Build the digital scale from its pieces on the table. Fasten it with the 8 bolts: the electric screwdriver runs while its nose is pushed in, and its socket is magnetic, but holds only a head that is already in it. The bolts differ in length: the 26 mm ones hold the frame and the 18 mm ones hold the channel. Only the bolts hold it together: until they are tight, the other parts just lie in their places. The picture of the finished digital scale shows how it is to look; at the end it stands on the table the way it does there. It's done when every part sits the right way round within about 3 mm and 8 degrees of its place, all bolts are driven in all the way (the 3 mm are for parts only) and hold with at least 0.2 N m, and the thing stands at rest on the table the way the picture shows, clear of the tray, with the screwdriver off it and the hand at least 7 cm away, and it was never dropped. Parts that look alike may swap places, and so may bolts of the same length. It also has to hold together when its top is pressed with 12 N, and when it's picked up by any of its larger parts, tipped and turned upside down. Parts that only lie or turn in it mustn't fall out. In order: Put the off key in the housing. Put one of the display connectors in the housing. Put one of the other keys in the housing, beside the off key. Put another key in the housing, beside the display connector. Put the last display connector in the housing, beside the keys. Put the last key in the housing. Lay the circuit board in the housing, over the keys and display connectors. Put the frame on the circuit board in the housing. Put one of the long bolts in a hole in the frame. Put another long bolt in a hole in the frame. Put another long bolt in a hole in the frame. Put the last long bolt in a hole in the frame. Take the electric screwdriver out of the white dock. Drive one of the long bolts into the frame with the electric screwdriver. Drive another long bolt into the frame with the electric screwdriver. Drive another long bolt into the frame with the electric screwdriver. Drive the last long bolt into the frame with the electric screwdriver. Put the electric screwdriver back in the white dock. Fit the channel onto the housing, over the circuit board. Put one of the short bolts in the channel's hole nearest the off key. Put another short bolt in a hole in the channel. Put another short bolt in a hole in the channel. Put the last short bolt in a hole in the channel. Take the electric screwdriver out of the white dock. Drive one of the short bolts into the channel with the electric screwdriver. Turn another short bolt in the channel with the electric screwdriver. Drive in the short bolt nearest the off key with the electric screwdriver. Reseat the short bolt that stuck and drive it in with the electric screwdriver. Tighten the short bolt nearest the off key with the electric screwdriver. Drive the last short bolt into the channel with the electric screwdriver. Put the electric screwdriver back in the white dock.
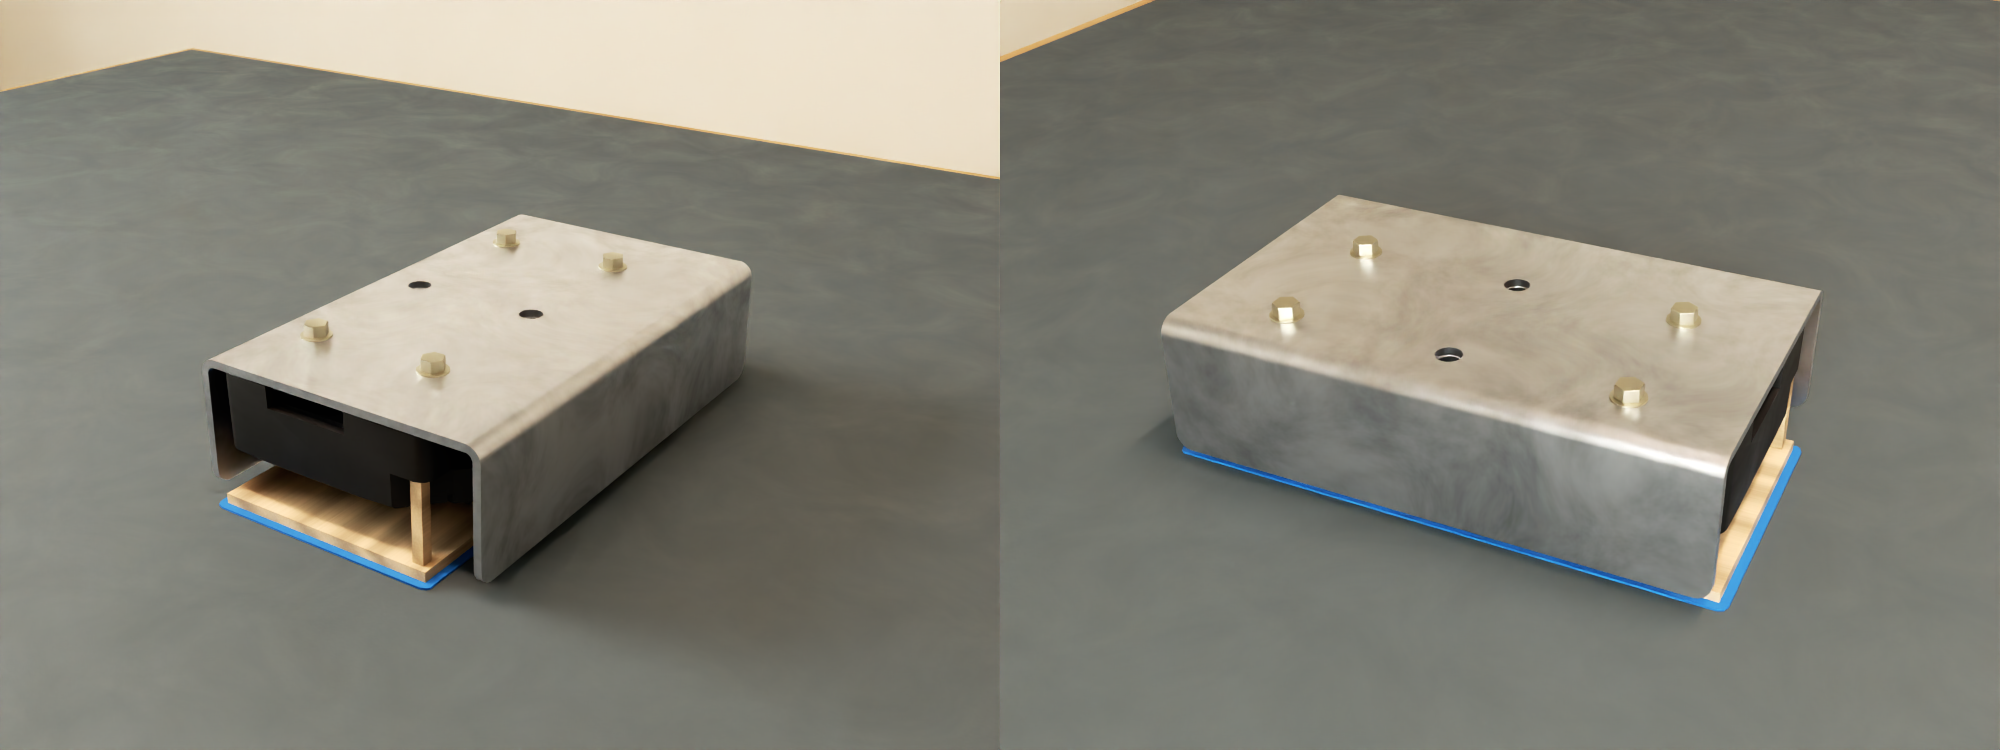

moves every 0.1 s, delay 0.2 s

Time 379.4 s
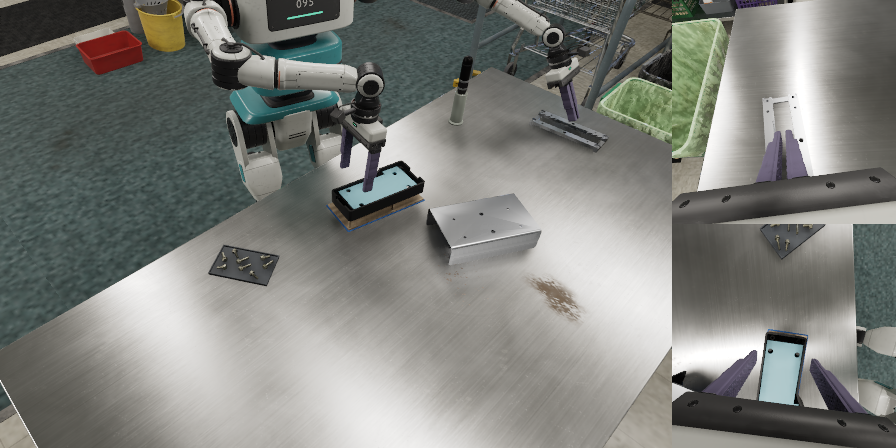C545 R515715508493600495448501585096e445641512 L690733606540585465435500424008e598650658

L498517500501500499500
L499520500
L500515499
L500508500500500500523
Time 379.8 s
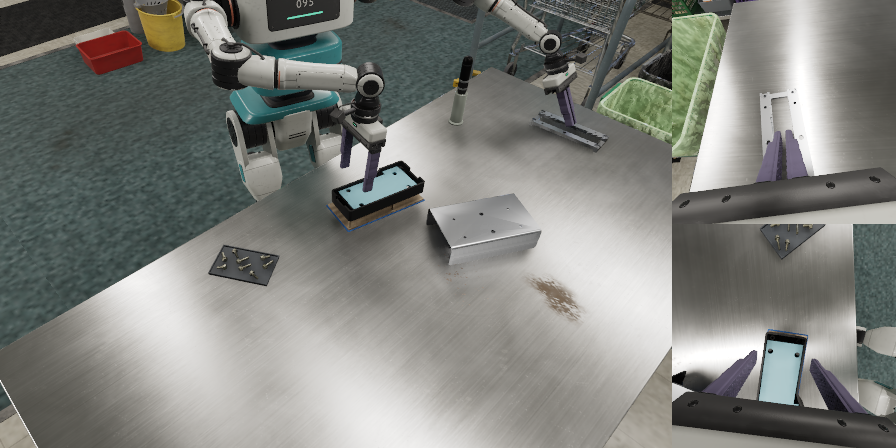C545 R515715508493600495448501585096e445641512 L689740606541585466435501424008e598653656

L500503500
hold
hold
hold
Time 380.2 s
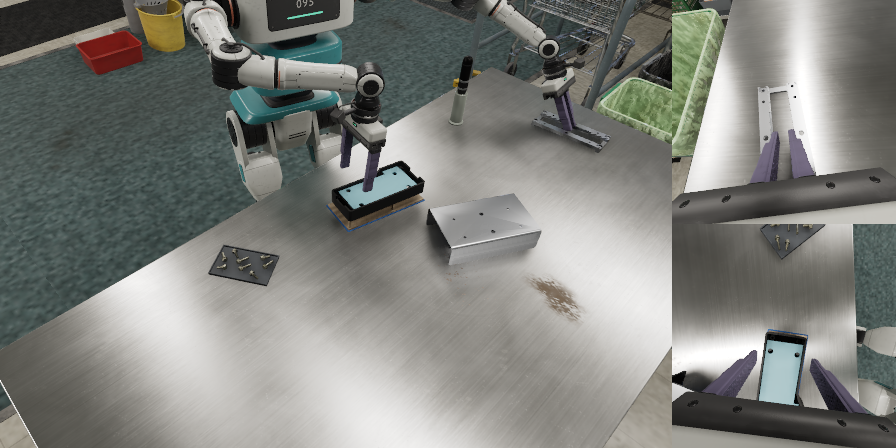C545 R515715508493600495448501585096e445641512 L690742607541584466435501424020e598654655

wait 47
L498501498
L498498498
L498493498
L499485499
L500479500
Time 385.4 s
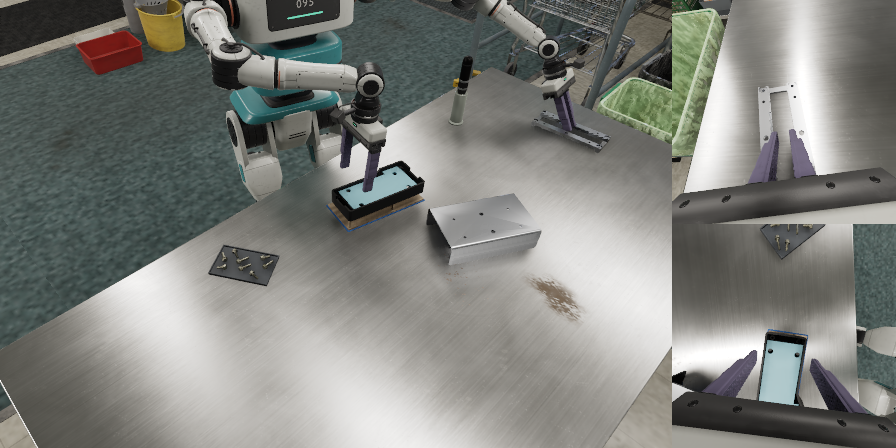C545 R515715508493600495448501585096e445641512 L689742606541585466435501424020e598653656

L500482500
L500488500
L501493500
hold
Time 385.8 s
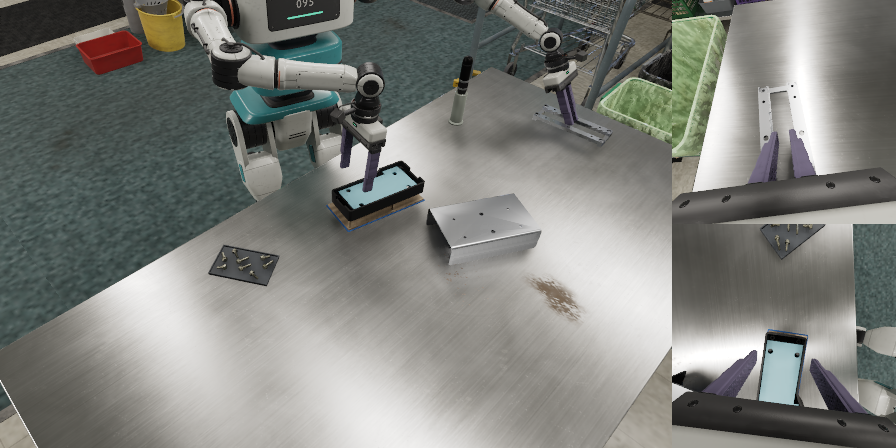C545 R515715508493600495448501585096e445641512 L689735606541585466435501424020e598650659

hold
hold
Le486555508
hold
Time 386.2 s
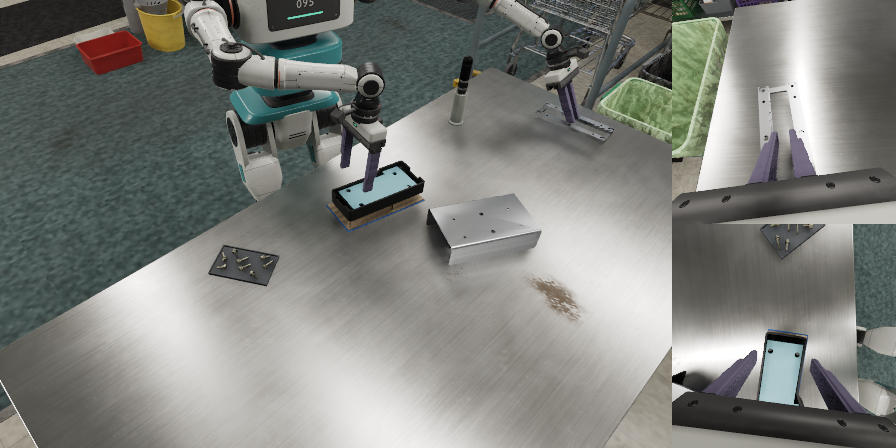C545 R515715508493600495448501585096e445641512 L689734606541585466435501424020e598650659

L501500513
hold
hold
hold
